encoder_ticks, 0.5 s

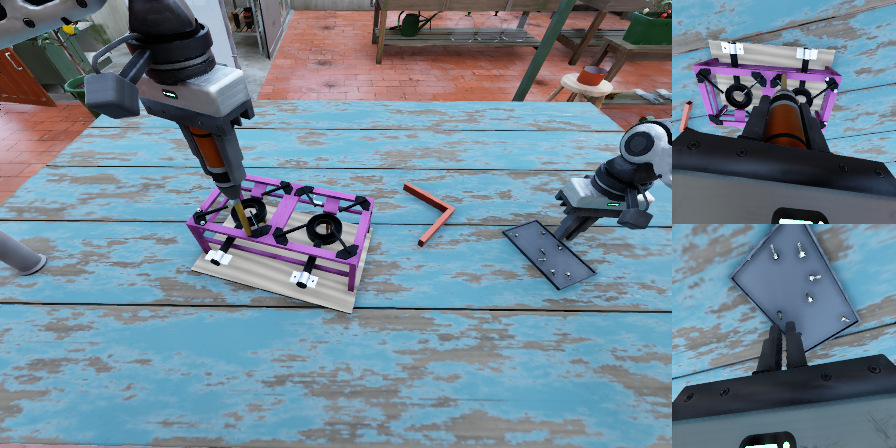R joints 45 62 -45 78 70 -90 14, 454 -461 39, 0 -1 -100, 10 99 -1, 7. L joints 97 41 -79 109 100 -103 45, 401 147 243, 0 -1 -100, 42 91 -1, 34. Torso joints 359. Base. Head 0 50. Camera 117 0 468, 64 0 -76, 0 -100 0
2559,2759,1541,2937,2847,1029,2202,7,3147,2518,1152,3293,3185,879,2557,34,359,0,0,2048,2047,2616

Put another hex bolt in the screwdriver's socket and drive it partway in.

2560,2758,1541,2936,2847,1029,2202,9,3145,2518,1150,3291,3184,880,2556,24,359,0,0,2048,2047,2616
